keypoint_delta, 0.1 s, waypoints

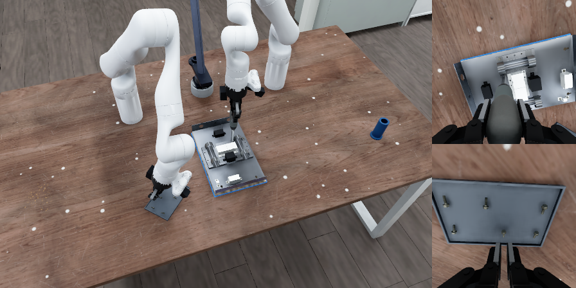R -185 1049 623, -28 95 13, -43 0 -90, 7. L 77 911 862, 1 100 -1, 9 -1 -100, 34. Camera 1096, 1 78 62, 100 -1 0

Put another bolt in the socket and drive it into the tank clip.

R500510502502501503498501494 L500506501497500534503500466
